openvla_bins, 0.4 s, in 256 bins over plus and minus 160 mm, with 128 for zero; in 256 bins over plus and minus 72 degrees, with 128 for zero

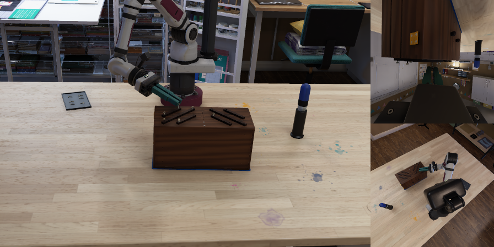R -28 -71 1437, 81 52 -29, 53 -42 74, 6. Camera 808, 4 -88 -48

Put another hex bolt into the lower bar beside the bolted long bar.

128 130 129 128 128 128 0
